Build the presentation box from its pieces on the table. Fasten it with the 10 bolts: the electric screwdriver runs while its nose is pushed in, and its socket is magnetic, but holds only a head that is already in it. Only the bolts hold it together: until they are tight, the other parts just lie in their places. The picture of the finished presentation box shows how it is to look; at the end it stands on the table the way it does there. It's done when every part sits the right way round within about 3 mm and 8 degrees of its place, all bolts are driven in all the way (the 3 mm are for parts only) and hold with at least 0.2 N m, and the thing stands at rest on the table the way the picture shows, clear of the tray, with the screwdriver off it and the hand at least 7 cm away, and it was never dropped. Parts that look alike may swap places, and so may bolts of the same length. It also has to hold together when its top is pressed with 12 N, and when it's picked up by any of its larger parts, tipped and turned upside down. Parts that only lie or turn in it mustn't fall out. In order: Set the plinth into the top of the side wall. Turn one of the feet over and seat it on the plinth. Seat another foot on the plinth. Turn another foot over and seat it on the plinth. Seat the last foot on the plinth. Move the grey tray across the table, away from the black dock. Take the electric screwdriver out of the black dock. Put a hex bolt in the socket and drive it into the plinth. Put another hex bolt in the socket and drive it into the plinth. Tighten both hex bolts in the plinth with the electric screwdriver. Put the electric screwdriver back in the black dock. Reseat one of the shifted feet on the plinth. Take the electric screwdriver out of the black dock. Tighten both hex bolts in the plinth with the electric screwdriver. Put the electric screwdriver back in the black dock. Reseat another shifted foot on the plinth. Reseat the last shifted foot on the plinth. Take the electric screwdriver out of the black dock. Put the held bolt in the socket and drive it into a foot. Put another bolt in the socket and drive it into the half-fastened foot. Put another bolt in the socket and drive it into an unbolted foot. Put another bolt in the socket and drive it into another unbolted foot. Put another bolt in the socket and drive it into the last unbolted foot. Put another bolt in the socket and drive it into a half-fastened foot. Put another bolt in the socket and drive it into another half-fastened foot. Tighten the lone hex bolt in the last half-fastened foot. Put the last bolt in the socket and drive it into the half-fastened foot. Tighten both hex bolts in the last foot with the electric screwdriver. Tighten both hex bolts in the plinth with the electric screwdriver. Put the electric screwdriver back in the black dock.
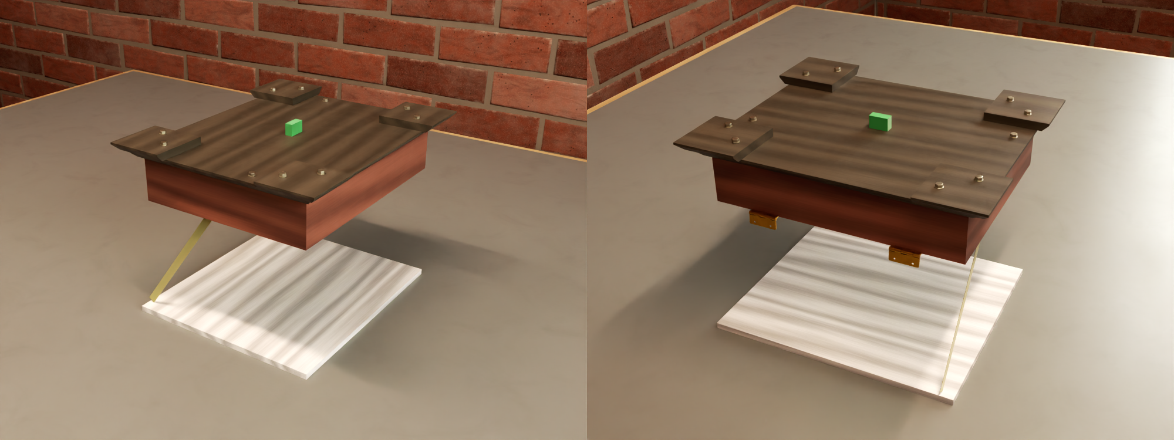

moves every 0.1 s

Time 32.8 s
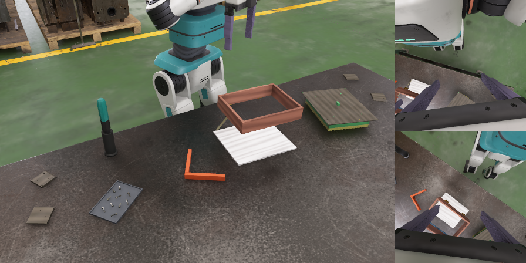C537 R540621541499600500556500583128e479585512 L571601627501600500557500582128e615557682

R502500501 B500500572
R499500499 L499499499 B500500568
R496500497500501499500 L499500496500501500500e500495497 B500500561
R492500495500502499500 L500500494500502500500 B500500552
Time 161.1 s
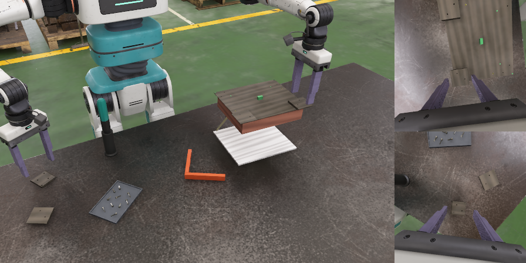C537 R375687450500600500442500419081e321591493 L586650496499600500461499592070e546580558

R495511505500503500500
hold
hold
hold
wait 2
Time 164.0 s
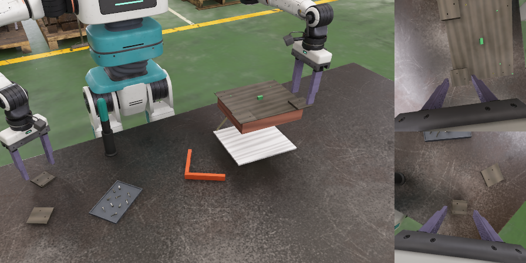C537 R373692452500600500441500419075e321592494 L587650496499600500461499592070e546580558

R500517503500495500500
R500519502499495500500
R500520502499496500500
R501515501500498500500 L500500500
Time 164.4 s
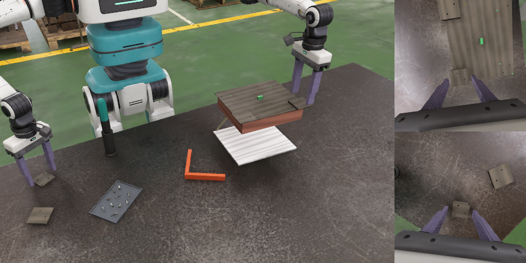C537 R374700453500600500447500415075e323593492 L586650496499600501461499592070e546580558

R500510500
R501506499
R501503500
R501502500
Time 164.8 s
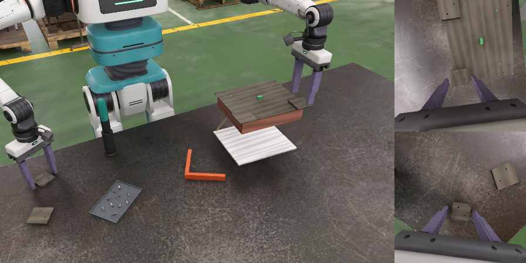C537 R374703453500600500447500415074e324594491 L586650496499600500461499592070e546580558

R501502500500500500460
R501502500500500500460
R501502500500500500460
hold
R500502500500500500460
R500503501499500501490
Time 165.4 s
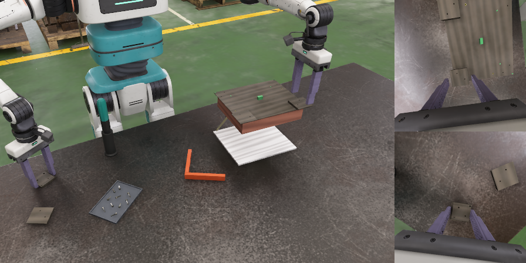C537 R374703453500600501447501415059e324594491 L587650496499600500461499592070e546580558

R500503501499500500490
R500503501499500500490
hold
R500503501500500500500
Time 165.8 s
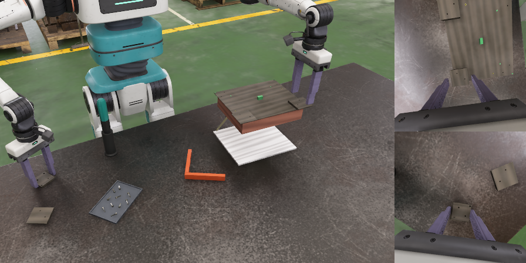C537 R374703453500600500448500415059e324594491 L587650496499600500461499592070e546580558

hold
hold
hold
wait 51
R499501501 L500499500
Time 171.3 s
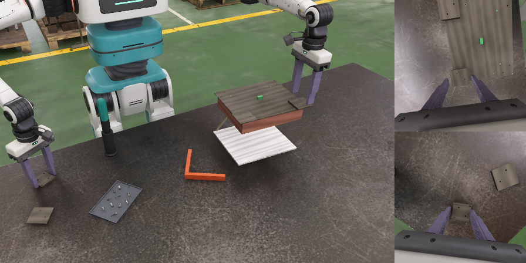C537 R374703453500600500448500415059e324594491 L587650496499600500461499592070e546580558

R499496501 L499495499
R499488501 L498489499
R502479501 L493485500499497502500
R505474502501499498500 L486484501498494505506
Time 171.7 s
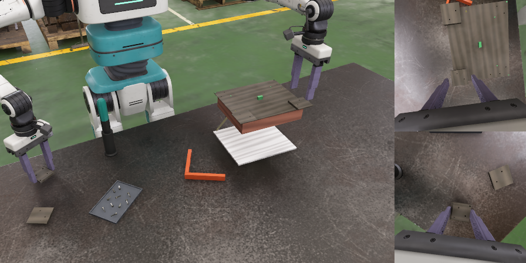C537 R375696453501600500448500415058e322593493 L584644495497600499458499591070e547578560

R512470505503496495500 L475485501496490510500
R518467508504494493500 L465487501495486513500
R524464512505493491500 L458489502495483516500
R528462514505492489500 L453490502495481519500e514498531
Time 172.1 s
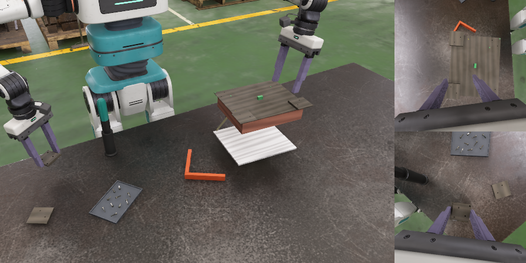C537 R383681457512599506457511411058e319590496 L568639496479597490440495580076e553576571

R529461513505491487500e496493504 L452488502496481520500
R529459512506491487500 L452486502498482520500e511504528
R530458512505491486500 L451486503499483521500
R530459513504491486500 L452488504500483522500
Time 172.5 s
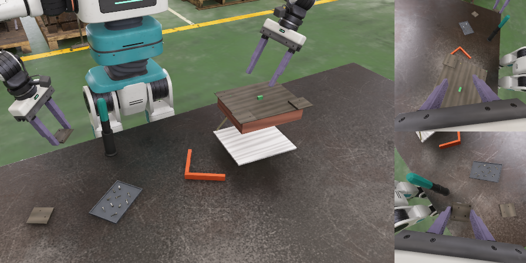C537 R396663463531594516473525407058e317587497 L547633497456587478424477561076e558576583

R530458513504492486500 L453487503500483523500
R531458514504492486500 L455487501501484523500
R533461516503492485500 L456486500503485524500
R534463517502492484500 L456486501504487524500
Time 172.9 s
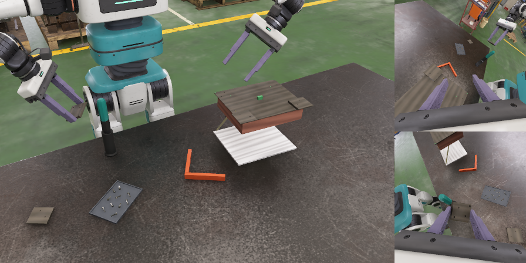C537 R411645470548584525491533406058e317585497 L527627498435569467425449541076e560581594

R536466519502491483500 L455486502504488524500e502507517
R539469521502491481500 L454486502505488524500
R543472521502491479500 L454486501506489525500
R544475521501491477500 L454485501506491525500
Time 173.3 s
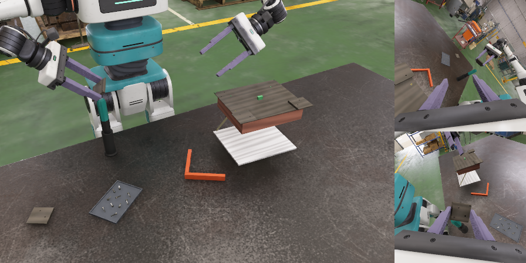C537 R429631479566567535515534407058e319586495 L507621499421545460443421523076e561584601

R544478520501491475500 L455485502507492525500
R544478520500493474500e509505491 L457485503508493525500
R543477519499494474500 L458485504508495525500
R543476519498495475500 L460485504507496525500e500512500
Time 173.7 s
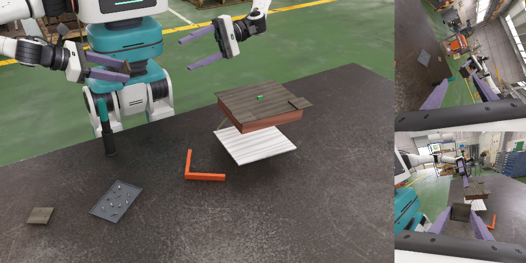C537 R448621488582538543537523410058e324588490 L488614500412519456475403508076e561590603

R543477521499496474500e517516486 L463487503507497522500
R541478521499497474500 L470489501506498518500
R538481518498498477500 L480492500504500513500
R532486515498499481500 L489497500502500508500
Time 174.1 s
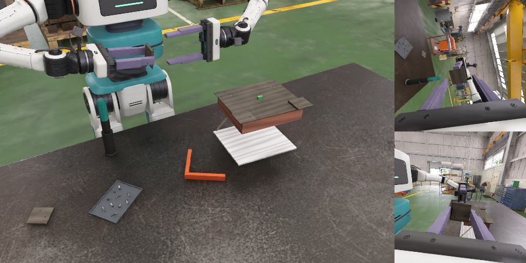C537 R466612496588508547547505412058e333597484 L476610501411501454499400500076e561594601

R522491509499500487500 L496499500
R512495505499500493500
R504498502500500497500
R501500501500500499500 L500500500
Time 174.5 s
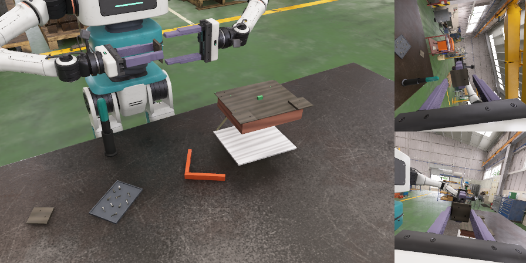C537 R471610498588500547547500412058e338603482 L476610501411499454501400500076e560595601

hold
hold
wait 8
L499500500
L497500499
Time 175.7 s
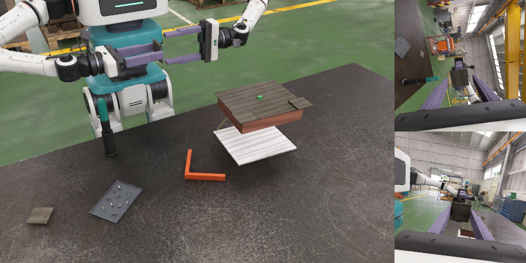C537 R471610498588500547547500412058e338603482 L476610501411499454501400500076e560595601

L494500498499501500500
L491501495
L490501494499500500500
L490501495
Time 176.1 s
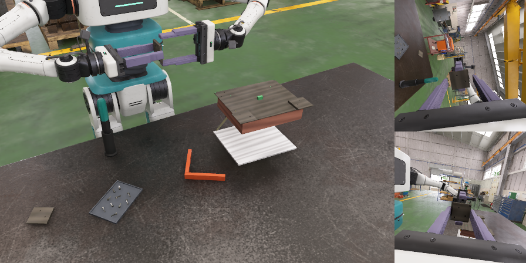C537 R471610498588500547547500412058e338603482 L472610499411499455501400501076e560596598

L492501496499500500500
L495501497
L497501498
hold
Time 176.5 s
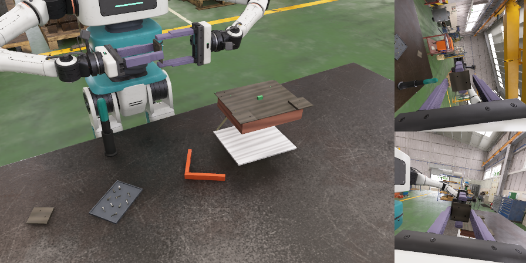C537 R471610498588500547547500412058e338603482 L469610498411498455501400502076e560597595

hold
L500500500500500500460
L500500500500500500460
L500500500500500500460
L500500500500500500460
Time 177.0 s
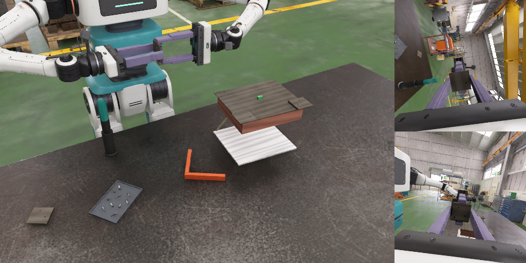C537 R471610498588500547547500412058e338603482 L469610498411498455501400502058e560598595

L500500500500500500490
L500500500500500500490
L500500500500500500490
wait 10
R500500500500500500520
hold
hold
hold
hold
hold
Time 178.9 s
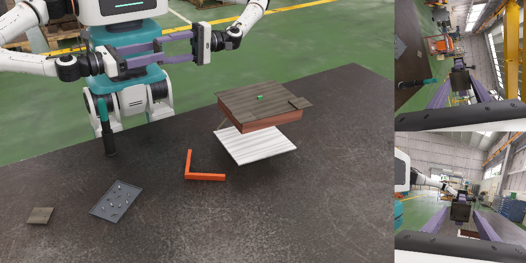C537 R471610498588500547547500412078e338603482 L469610498411498455501400502058e560598595

R499500500 L501500500
R498500499 L502500502
R495500497 L505499503
R490500494 L510499506
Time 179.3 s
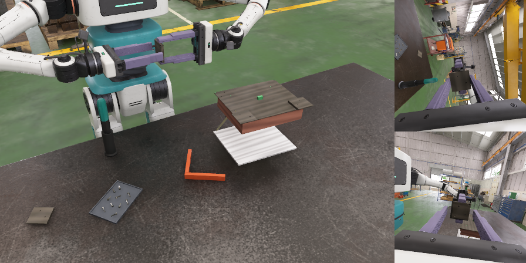C537 R469610497588500547547500412078e337603483 L471610499411498455501400502058e560597596

R485500491 L515500508500500499500
R481503490499500502500 L518503510502500497500
R481506490497500506500 L519506510503500494500
R482509490494500511500 L518509510506501489500
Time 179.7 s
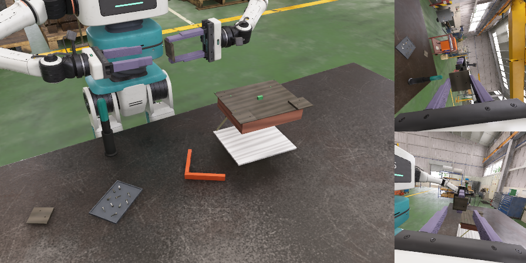C537 R461612493588507547547500412078e331600486 L479612503411506455494400498058e561594603

R482513491491500516500 L517511510508501484500
R483516493490499519500 L516514510510500480500
R484517493489499522500 L515516510512500478500
R483517492488500523500 L516517510512500477500e499472500
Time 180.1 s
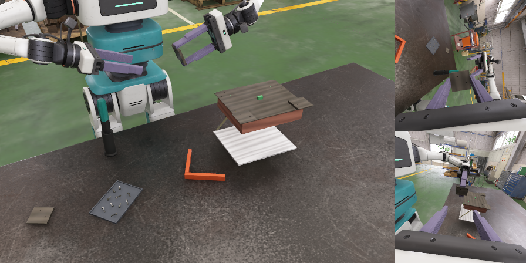C537 R453619490581540543547500412078e328591487 L486618507418540459464408483058e561584607

R482518491488500523500 L517517510512500477500
R481518492488500523500 L518517511512500477500
R481518492488500523500 L520516511512500477500
R481516491487500523500 L521514511512500477500
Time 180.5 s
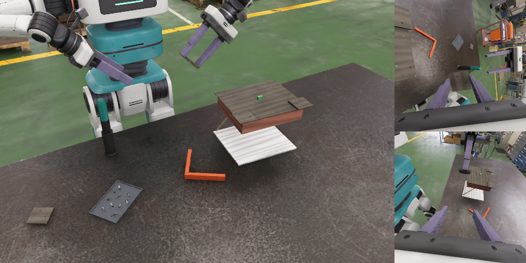C537 R445627486561572533547500412078e331583485 L495626512438572469435431468058e560574605

R481515491488500523500 L520514512512500477500e493473485
R481515491488500523500e520482490 L519514512512500477500
R481515492488500523500 L519513513512500477500
R481513491488500523500 L520512513512500477500
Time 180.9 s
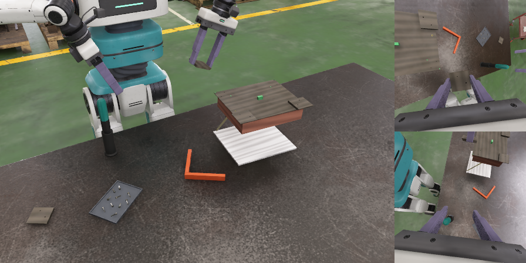C537 R436633482532593517547500412078e339575481 L503632518468593484417464458058e557563598

R480512490488500522500 L520512512512500478500
R481511490489500520500 L518511510511500480500
R485509492491500517500 L514508508508500483500e487479478
R490505495494500512500 L510506506506500488500
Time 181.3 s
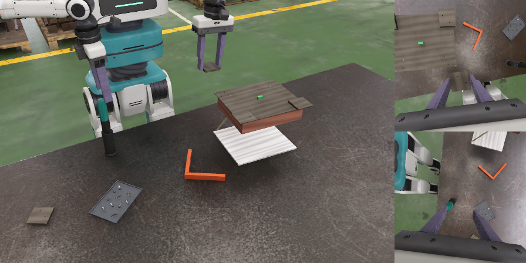C537 R429637478504600502547500412078e350569477 L511636522496600498411495455058e551553587

R494502498496499507500 L506503504504500493500
R497502499
L500500500
hold
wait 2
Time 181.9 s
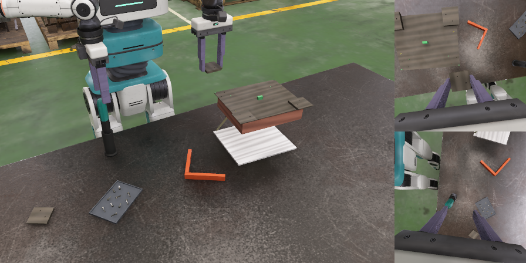C537 R428638477500600500547500412078e352568476 L512636523500600501411500455058e549551585

hold
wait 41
L500501499500497500500
L501503498500493500500
L502504497500487500500
